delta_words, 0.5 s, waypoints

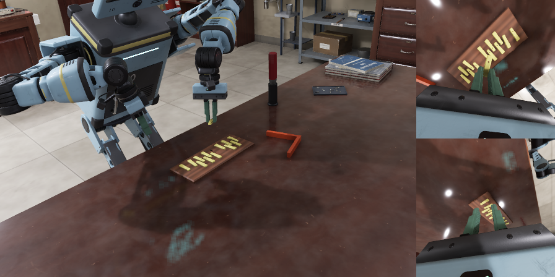R -241 547 1089, 25 96 10, -37 0 93, 26. L -38 588 1210, -4 98 -17, -98 -1 18, 12. Base. Camera 731, -4 48 88, 100 8 0

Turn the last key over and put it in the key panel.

R left 63 down 46 near 22 tipnear 4 ccw 13 tipleft 8 L left 9 down 68 away 6 tipaway 8 ccw 42 tipleft 1 close 12 B500500500
